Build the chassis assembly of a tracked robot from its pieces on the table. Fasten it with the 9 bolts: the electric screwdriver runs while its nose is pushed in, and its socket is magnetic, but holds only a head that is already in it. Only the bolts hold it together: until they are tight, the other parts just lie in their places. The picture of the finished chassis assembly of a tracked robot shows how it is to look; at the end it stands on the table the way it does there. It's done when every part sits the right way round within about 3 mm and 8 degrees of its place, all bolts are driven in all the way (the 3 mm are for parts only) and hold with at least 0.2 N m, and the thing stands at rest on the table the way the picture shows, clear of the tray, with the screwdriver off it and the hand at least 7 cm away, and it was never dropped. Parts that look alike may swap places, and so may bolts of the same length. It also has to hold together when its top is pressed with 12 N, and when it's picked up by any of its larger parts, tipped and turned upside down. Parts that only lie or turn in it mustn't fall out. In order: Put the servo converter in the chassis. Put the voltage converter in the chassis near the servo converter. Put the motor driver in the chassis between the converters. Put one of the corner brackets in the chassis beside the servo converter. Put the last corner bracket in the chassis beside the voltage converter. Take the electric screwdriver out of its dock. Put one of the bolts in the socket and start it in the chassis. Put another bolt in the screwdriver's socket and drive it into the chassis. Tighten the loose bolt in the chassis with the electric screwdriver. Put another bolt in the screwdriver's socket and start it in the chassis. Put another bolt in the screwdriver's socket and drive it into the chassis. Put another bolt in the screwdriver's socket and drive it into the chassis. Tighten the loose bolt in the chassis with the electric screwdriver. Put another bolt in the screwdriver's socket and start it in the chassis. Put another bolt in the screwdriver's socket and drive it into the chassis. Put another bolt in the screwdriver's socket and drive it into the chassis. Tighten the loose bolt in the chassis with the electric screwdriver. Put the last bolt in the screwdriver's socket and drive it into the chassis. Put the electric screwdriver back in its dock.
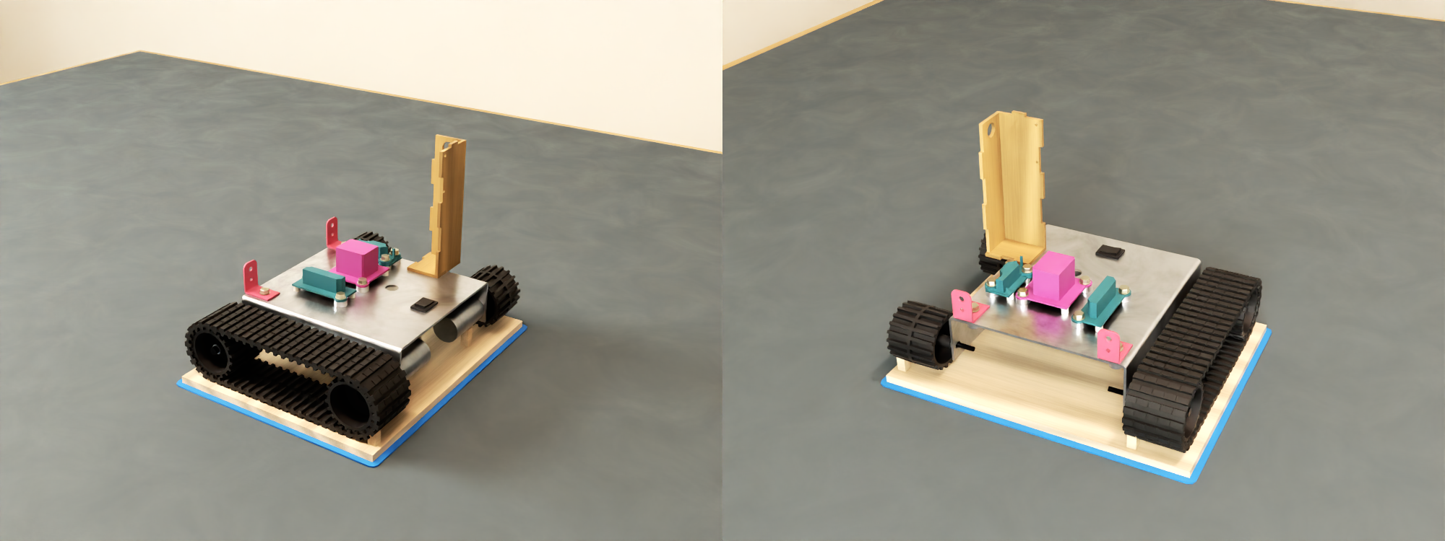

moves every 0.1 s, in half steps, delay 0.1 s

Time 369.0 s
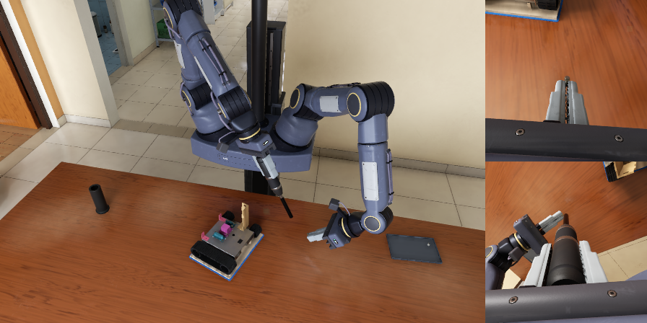C539 R518669437543588480447542573032e457574503 L546721425434568531544503590002e576611441

R511526503 L485490506
R509520502 L493492504
R506510500500500498500
R504506501
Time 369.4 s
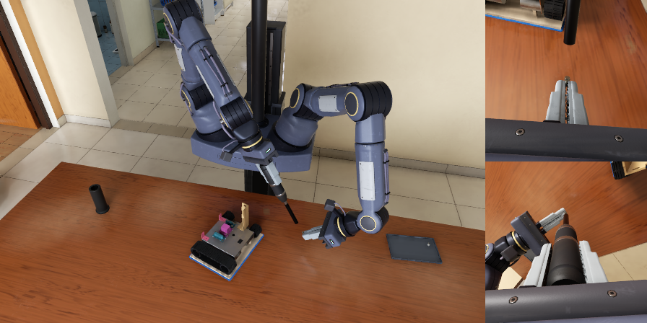C539 R520674436545587479447545572032e458575500 L544720425433567531542500591002e576611442

L499498502500500500500
hold
hold
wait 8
L497494503
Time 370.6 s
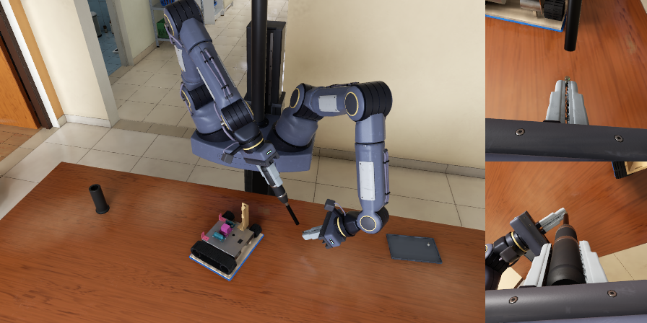C539 R520674436545587479448545573032e458576499 L544720425433567531542500591002e576611442

L491488506
L487480507e489486505
L485476508
L487478507
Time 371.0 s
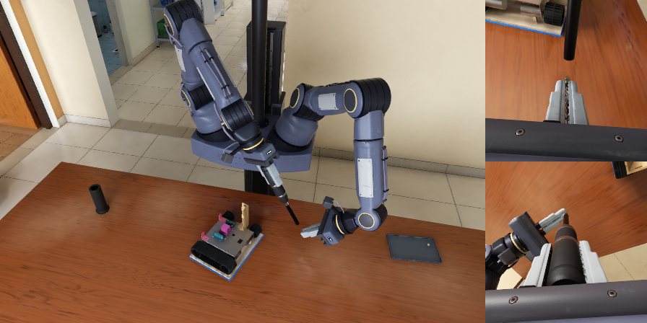C539 R520674436545587479448545573032e458576499 L542717426433567531542500591002e574608443

L489480507
L491484506
L493486504
L495490503
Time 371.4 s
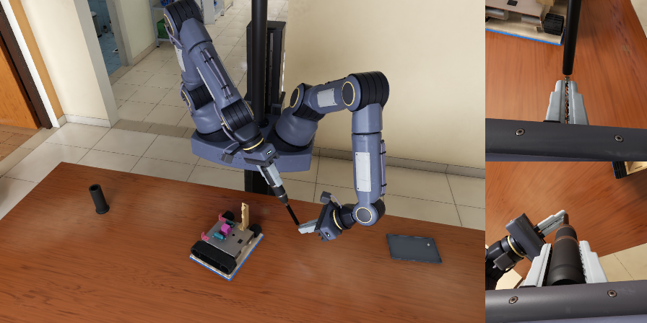C539 R520674436545587479448545573032e458576499 L541714427433567531542500591002e573605444

L497492503
L497494503
hold
R499496502496494501500 L497496503
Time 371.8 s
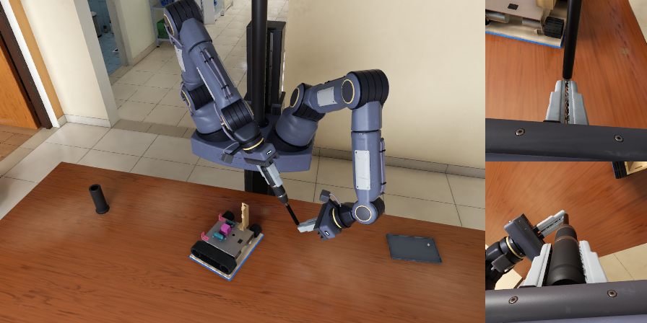C539 R520674436545587479448545573032e458576499 L540713427433567531542500591002e573604445

R499496502491484504500
R499496502485472506500
R499498502480460509500
R497498503474452511500
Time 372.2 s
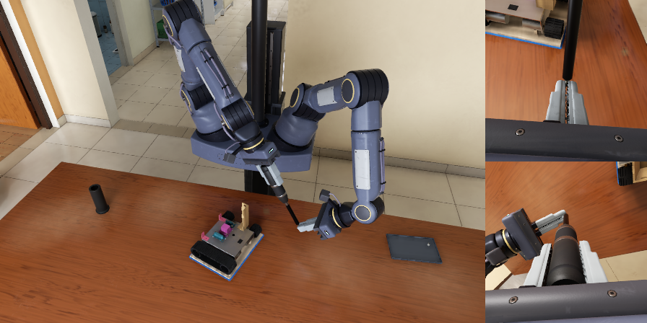C539 R520674436545587480434548557032e456576499 L540713427433567531542500591002e573604445

R499498502472448511500
R497498503472448511500 L497496503
R499498502472446513500
R499498502470446514500
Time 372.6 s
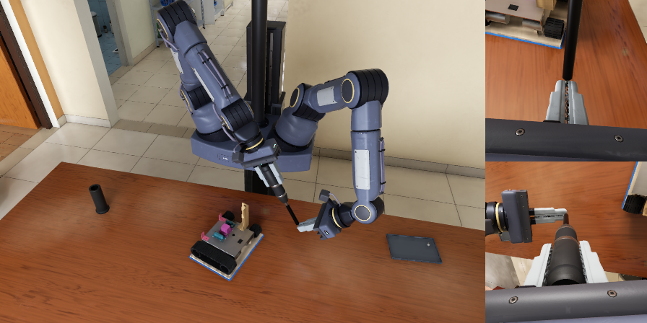C539 R520674436545587480414549518032e452577497 L540712427433567531542500591002e573604445

R499498502470446512500
R499498502472448511500 L500498502
R498498500476452510500
R499496502478460510500
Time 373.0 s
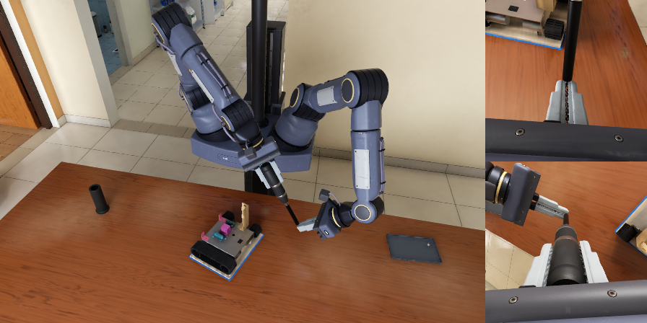C539 R520675436545587480412540476032e449579495 L540712427433567531542500591001e573604445

R497496503483470506500 L499496502
R497496503491482504500
hold
R499498502498500500500
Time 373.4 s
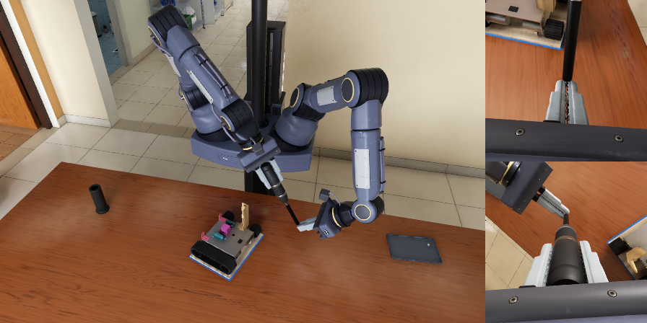C539 R520674436545587480415535460032e447579494 L540712427433567531542500591002e573603445

hold
hold
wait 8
L499498502500500500515
L499498502500500500508
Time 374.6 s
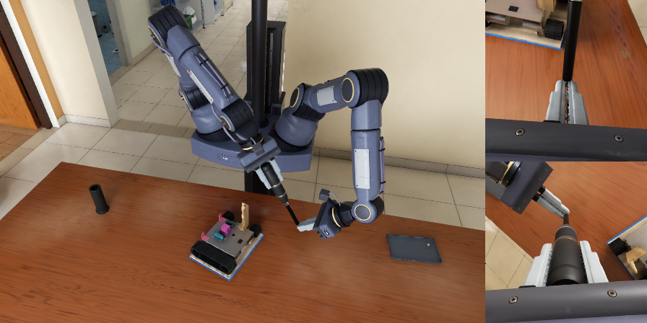C539 R520674436545587479415535460032e447579494 L540712427433567531542500591002e573603445

hold
hold
R499496504
R495488505 L502496501
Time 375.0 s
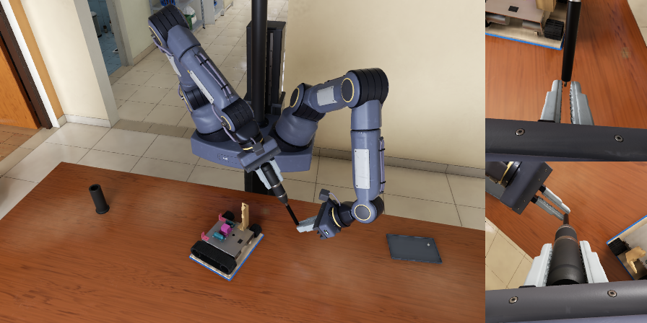C539 R520674436545587479415535460032e448579494 L540712427433567531542500591009e573603445

R489480507 L506492499
R485474506500500500500 L512488497498500500500
R483470506 L518490498496502499500
R478464501503502503500 L532496498489508499500
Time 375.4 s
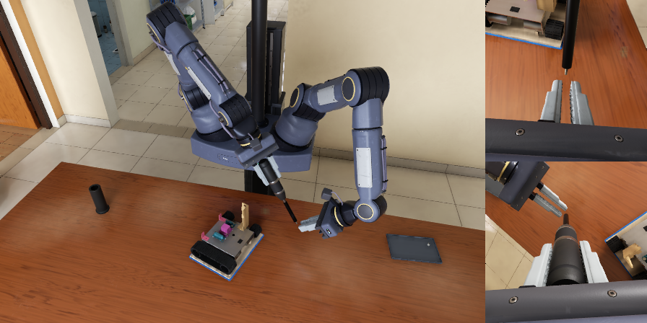C539 R518670437545587479415534460032e445578498 L542710426433568531543501590009e574603446

R468454496506506507500 L547504499481516497500
R456440488509508510500 L569508497472524495500
R443432487511510512500 L586510497465530492503
R435434485512512514500 L597512499465534490500
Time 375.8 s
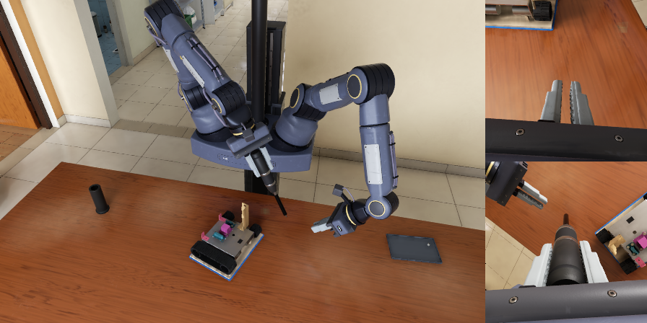C539 R509659435538591483411531467032e444575503 L556712426440575528556515581009e579601449

R426442484512514516500 L605514499462538489500
R419458481513514517500 L604516497464540488500
R417472480513514517500 L602514497466540488500
R415490480512514516500 L602514497466542486500
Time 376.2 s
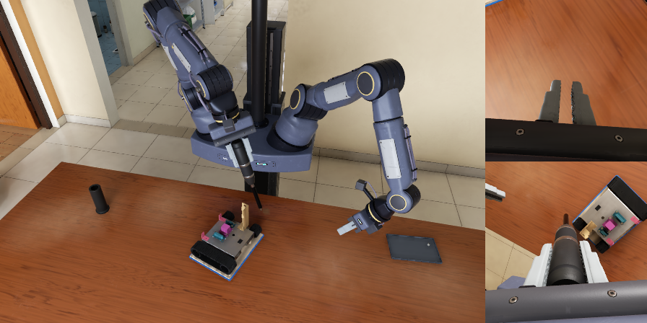C539 R493650431525596489405522479032e443575505 L578715425453585522578528556012e586601452

R418506484510514516500 L602514495468544485500
R422526484511514518500 L604514497469546485500
R432540484511514518500 L604514497471546484500e524508506
R440556484508514516500 L602514497475546484500
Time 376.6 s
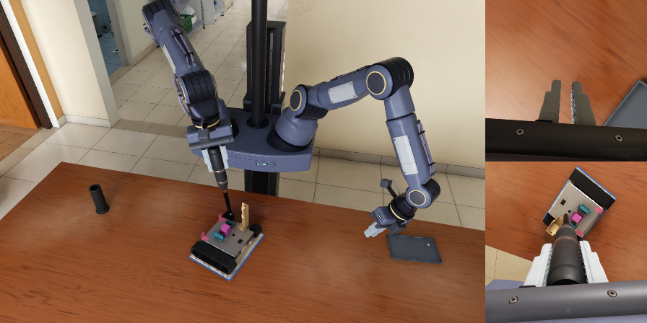C539 R478655427512599495401512490032e443576501 L599719424467593515593529522012e592602454

R445562485508514516500 L604514497477546481500
R456558490508510515500 L604514497477548481500
R467548492505508511500 L607514498479548481500
R478544495501506506500 L604512497481548480500
